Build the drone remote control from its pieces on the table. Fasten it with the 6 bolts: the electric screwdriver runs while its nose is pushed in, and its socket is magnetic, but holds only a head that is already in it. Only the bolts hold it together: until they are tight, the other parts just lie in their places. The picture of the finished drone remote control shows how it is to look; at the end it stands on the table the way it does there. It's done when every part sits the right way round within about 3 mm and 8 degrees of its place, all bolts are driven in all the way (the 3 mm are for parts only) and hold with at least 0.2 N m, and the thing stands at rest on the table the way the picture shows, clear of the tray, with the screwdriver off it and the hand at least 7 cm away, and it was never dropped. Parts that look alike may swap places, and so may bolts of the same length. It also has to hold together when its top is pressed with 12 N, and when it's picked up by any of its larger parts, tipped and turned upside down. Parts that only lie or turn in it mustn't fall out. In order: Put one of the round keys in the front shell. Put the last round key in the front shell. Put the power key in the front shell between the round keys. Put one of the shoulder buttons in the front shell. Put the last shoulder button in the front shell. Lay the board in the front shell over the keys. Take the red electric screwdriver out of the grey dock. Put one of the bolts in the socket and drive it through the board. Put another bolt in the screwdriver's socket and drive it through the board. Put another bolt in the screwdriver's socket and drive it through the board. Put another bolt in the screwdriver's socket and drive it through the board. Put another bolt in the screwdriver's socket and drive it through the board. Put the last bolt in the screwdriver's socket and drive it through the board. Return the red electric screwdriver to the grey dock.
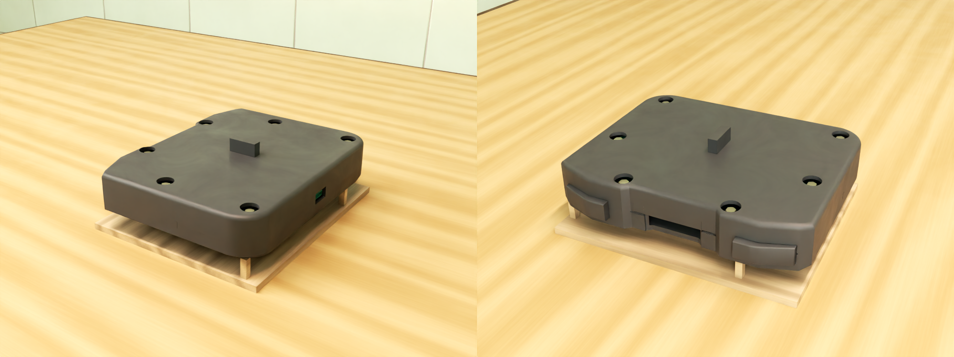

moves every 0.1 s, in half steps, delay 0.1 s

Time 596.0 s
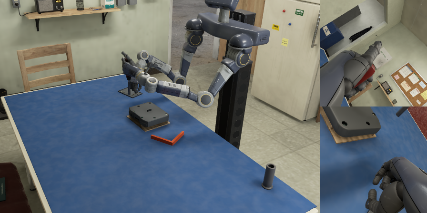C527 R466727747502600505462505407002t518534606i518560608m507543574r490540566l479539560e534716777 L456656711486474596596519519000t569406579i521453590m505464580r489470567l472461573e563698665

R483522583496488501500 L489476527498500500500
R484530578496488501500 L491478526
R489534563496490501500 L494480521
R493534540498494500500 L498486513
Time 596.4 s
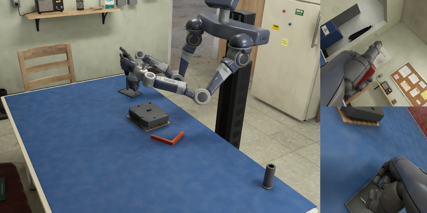C527 R462733764501600501471501404002t518534606i518560608m507543574r490540566l479539560e533716781 L453651717487474596596519519000t569406579i521453590m505464580r489470567l472461573e559695666

R498530521 L501492504m500500493
R501520508
R503512504 L504496499
hold
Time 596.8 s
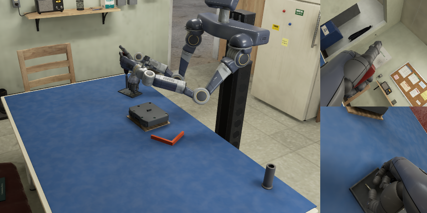C527 R461739768501600500473501404002t518534606i518560608m507543574r490540566l479539560e533716782 L452650718486474596596519519000t569406579i521453590m505464580r489470567l472461573e558694667

R502500500 L504498501
hold
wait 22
R504498499
R506500497500502500500
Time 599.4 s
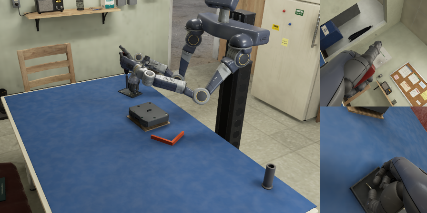C527 R461739769501600501473501404002t518534606i518560608m507543574r490540566l479539560e533716782 L452650718486474596596519519000t569406579i521453590m505464580r489470567l472461573e558694667

R506502497500504500500
R504502499
R502504500
R502506500
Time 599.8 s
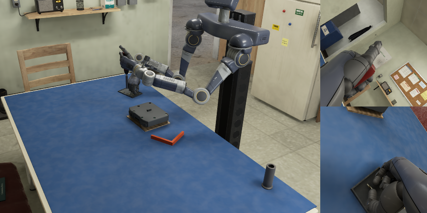C527 R462740768501600501471501404002t518534606i518560608m507543574r490540566l479539560e534716782 L452650718486474596596519519000t569406579i521453590m505464580r489470567l472461573e558694667

R504506499
R504504499
hold
R502500500i500499500
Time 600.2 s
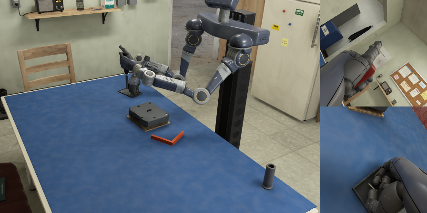C527 R462741768501600501471501404002t518534606i518560608m507543574r490540566l479539560e535717782 L452650718486474596596519519000t569406579i521453590m505464580r489470567l472461573e558694667

Rt500504500i501495500
hold
Ri501495500
Rt500502500i500495500
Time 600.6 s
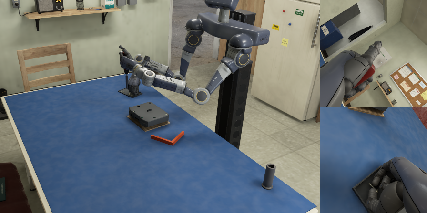C527 R462742768501600501471501404000t518537607i519556608m507543574r490540566l479539560e535717782 L452650718486474596596519519000t569406579i521453590m505464580r489470567l472461573e558694667

hold
R502500500t500502500
Rt500503497i501496497m500500499r500500499
R502502500m500500498r500500498l500500499
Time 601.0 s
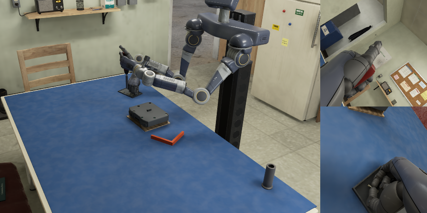C527 R462741768501600501471501404000t518538607i519553609m507543574r490540566l479539560e535717782 L452650718486474596596519519000t569406579i521453590m505464580r489470567l472461573e558694667

Rt500504498i501495497l500500498
Rm500500498r500500498
Ri501495498m500500498l500500498
Rt500506498i501494497m500500498r500501498
Rt501506497m500500498
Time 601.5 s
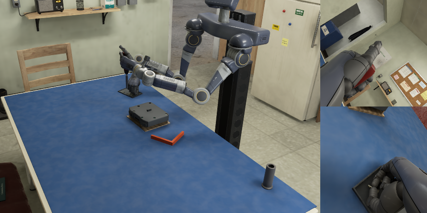C527 R461742768501600501471501404000t518538606i519552608m507544571r490540563l479539557e535717782 L452650718486474596596519519000t569406579i521453590m505464580r489470567l472461573e558694667

Rt501507497i501493496l500501499
Rr500500499
Rt501508496i502492495m500500499
Rt501509496r500500499l501500499
Rt501509495i502491494m500500499
Rt501510495i502490494m500500499r500500499
Rl500500499
Rt501511494i502489493m500500499
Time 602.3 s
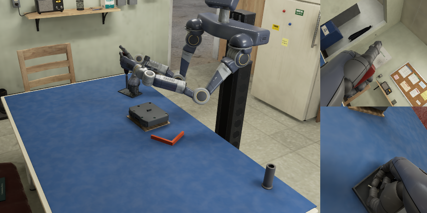C527 R461742768501600501471501404000t518539606i519552608m507544569r490541561l479540555e535717782 L452650718486474596596519519000t569406579i521453590m505464580r489470567l472461573e558694667

Rt501512494r500501499
Rt501512493i502488492m500500499
Rt501513493
Rt502513492i503487491m500500499r499500499l500501499
Rt502514492
Ri503486490m500501499
Rt502515491r500500499
Ri503485489m500500499
Rt502516490r500501499l501500499
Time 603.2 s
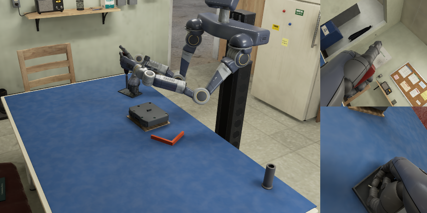C527 R461742768501600501471501404000t518539606i519552608m507544566r490542559l478541554e535717782 L452650718486474596596519519000t569406579i521453590m505464580r489470567l472461573e558694667

Ri503484488m500500499
Rt502517490i503484488
Rt503518489i504483487m500500499r500500499
Rl500500499
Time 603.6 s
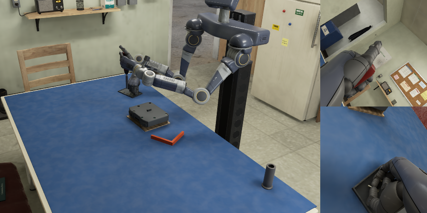C527 R461742768501600501471501404000t518539606i519552608m507544565r490542558l479541553e535717782 L452650718486474596596519519000t569406579i521453590m505464580r489470567l472461573e558694667

Rt503518488i504482486
Rt503519488m500501499
Rt503520487i505481485r500501499
hold
Rt503520486i505480484m500500499
Rt503521486l500501499
Ri505480483r500500499
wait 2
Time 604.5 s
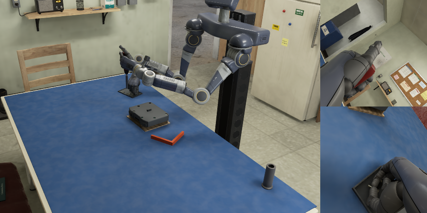C527 R461742768501600501471501404000t518539606i519552608m507545563r490543556l478542551e535717782 L452650718486474596596519519000t569406579i521453590m505464580r489470567l472461573e558694667

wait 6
R504498501m500500499
R504496501
R504492499
R504486497
R504478497
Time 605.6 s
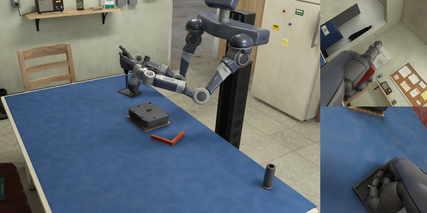C527 R462741768501600501471501404000t518539606i519552608m507545563r490543556l478542551e535717782 L452650718486474596596519519000t569406579i521453590m505464580r489470567l472461573e558694667

R502472498498498502500 L504496499
R503462493497494505500 L504494499500498500500
R504454487498490509500 L504494497502496500500
R504454479496484513500 L504492497502492500500
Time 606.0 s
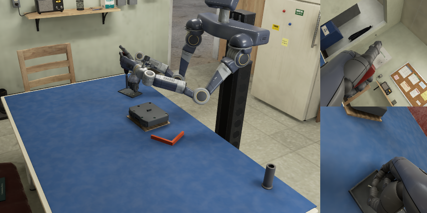C527 R462735768499600499473499404000t518539606i519552608m507545562r490543556l478542551e533716782 L452650718486474596596519519000t569406579i521453590m505464580r489470567l472461573e558695667

R507458474493478516500 L503490495504490499500
R509462472491476518500 L503490495506490499500
R509468470492476520500 L503490495506490497500
R509474470493476520500 L503490495506490497500
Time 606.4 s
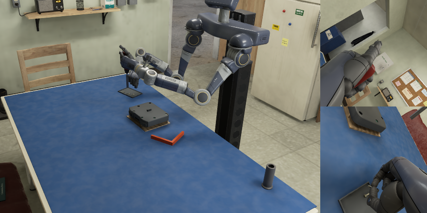C527 R462726762488599494488493401000t518539606i519552608m507545562r490543556l478542551e532716782 L452649717479470593595518526000t569406579i521453590m505464580r489470567l472461573e560697668

R509478470493476518500 L505490495506488499500e507506497
R506476468491476518500 L505490495506488499500
R506476468492476520500 L505490493504490497500
R507476470492476520500 L503492493504490497500
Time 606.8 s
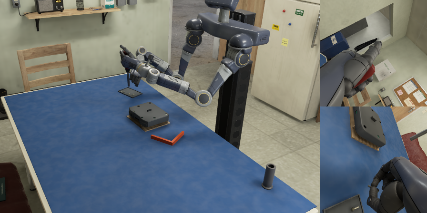C527 R463721755476596486508487401000t518539606i519552608m507545562r490543556l478542551e532716781 L452647716471466590592514535000t569406579i521453590m505464580r489470567l472461573e562698668

R505478471492476520500 L505490495506488497500
R505480471492476520500 L506490497506488497500
R506482468491476518500t504521486 L506490497504490497500
R506484468491476518500 L504490497504490497500
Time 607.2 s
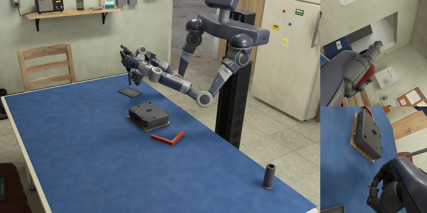C527 R463716748465590475528484405000t518539606i519552608m507545562r490543556l478542551e531716781 L452645714463464585589511543000t569406579i521453590m505464580r489470567l472461573e564700667

R507486470492476520500 L504490497506488497500
R505486473492476520500 L504488497506488497500
R505486473492476520500 L506490497504490497500
R503486471492476520500 L505488495504490497500r500499495
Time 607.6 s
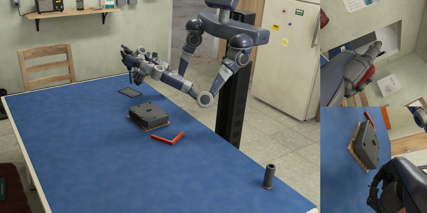C527 R463713741459583462547484413000t518539606i519552608m507545562r490543556l478542551e531715780 L451643714455461580586507551000t569406579i521453590m505464580r489470567l472461573e564699665

R505486471492476520500 L506490497504488497500
R505484473492478520500i505479482 L506490497504488497500
R505486473492478520500 L506490499504490497500i500502495
R503486471492476520500 L506490499504490497500
